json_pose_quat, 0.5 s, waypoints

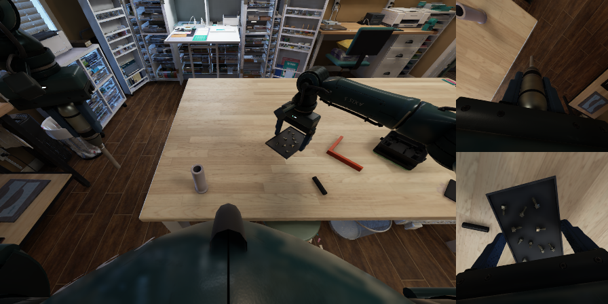R 528 -219 875, 0 0 -100, 78 63 0, 96. L 389 321 1038, 0 0 -100, -35 94 0, 33. Base. Head 0 48. Camera 110 1 1272, 67 0 -75, 0 -100 0
{"right": {"position": [0.528, -0.219, 0.875], "rotation": [0.000, -0.430, -0.903, -0.001], "gripper": 0.096}, "left": {"position": [0.389, 0.321, 1.038], "rotation": [0.001, -0.179, 0.984, 0.000], "gripper": 0.033}, "base": [0.000, 0.000, 0.000], "head": [0.002, 0.839]}

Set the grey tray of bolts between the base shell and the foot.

{"right": {"position": [0.527, -0.219, 0.878], "rotation": [-0.001, -0.430, -0.903, -0.002], "gripper": 0.086}, "left": {"position": [0.388, 0.321, 1.040], "gripper": 0.000}, "base": [-0.034, -0.050, 0.005]}
